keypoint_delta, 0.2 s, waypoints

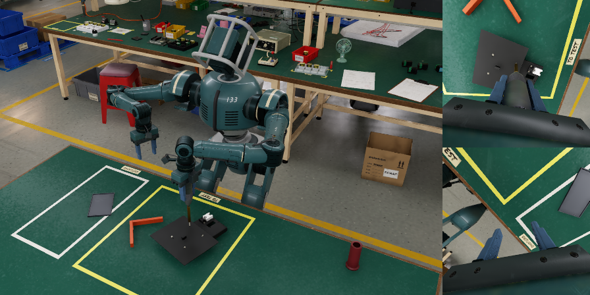R -330 1031 1594, 0 100 0, -81 0 -59, 60. L -132 1010 1283, 0 100 1, 63 0 77, 37. Base. Camera 1202, 0 53 85, 100 1 0

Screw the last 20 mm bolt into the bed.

R500500500 L500502500476500471524500529 B500500500
